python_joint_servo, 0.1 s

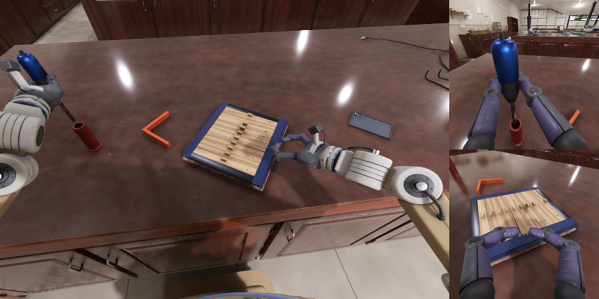R joints 3 33 -3 118 -42 -26 136, 474 -224 101, 77 49 -41, 54 -84 0, 13, tips 0 -15 130, 0 15 130. L joints 33 34 -29 106 20 -50 122, 629 360 269, 98 17 -10, 17 -98 4, 20, tips 0 -8 150, 0 -45 156. Torso joints 441. Base. Head -8 50. Camera 103 -10 545, 63 -9 -77, -14 -99 0
right.servo_j([0.048, 0.578, -0.044, 2.064, -0.735, -0.461, 2.382])
right.gripper.move(0.013)
right.move_thumb(0.000, -0.015, 0.130)
right.move_index(0.000, 0.015, 0.130)
left.servo_j([0.572, 0.592, -0.501, 1.845, 0.349, -0.881, 2.121])
left.gripper.move(0.020)
left.move_thumb(0.000, -0.008, 0.150)
left.move_index(0.000, -0.045, 0.156)
torso.move(0.441)
base.move(0.000, 0.000, 0.000)
head.move(-0.139, 0.874)

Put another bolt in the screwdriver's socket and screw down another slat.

right.servo_j([0.048, 0.578, -0.044, 2.064, -0.735, -0.460, 2.381])
right.gripper.move(0.014)
right.move_thumb(0.000, -0.015, 0.131)
left.servo_j([0.556, 0.586, -0.519, 1.815, 0.375, -0.838, 2.114])
left.gripper.move(0.005)
left.move_thumb(0.002, -0.059, 0.106)
left.move_index(-0.002, 0.026, 0.139)
